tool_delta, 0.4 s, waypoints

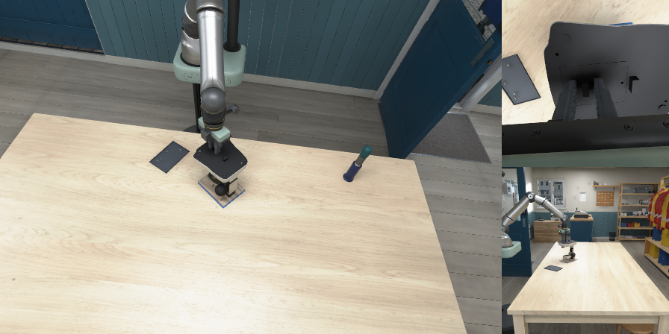R -55 813 641, 1 100 0, 70 -1 -72, 22. Base. Camera 1788, 8 82 57, 100 -9 0

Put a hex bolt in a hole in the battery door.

R500500491 B500500500
